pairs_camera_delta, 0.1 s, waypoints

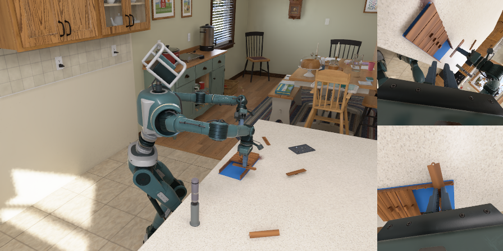R 318 218 1798, 0 92 39, -44 35 -83, 7. L 329 26 2015, -10 91 -40, 13 -39 -91, 17. Base. Camera 985, 0 -92 -39

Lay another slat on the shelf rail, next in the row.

R: position x=+5 y=-19 z=+46 rotation rx=+0.0 ry=+0.4 rz=+0.2 grip=-7 | L: position x=+0 y=+0 z=+0 rotation rx=+0.0 ry=-0.3 rz=-0.7 | base forward=+0 left=+0 turn_left=+0.0
